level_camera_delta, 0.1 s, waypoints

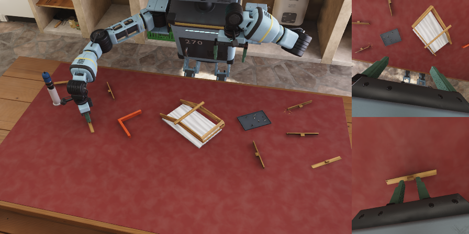R -491 1199 1106, 1 100 0, -40 0 92, 30. L 208 863 1136, 1 100 1, -97 0 23, 110. Base. Camera 1241, -2 74 67, 100 3 0

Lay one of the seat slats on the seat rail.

R501511500500500501500 L500500500500500500500 B500500500
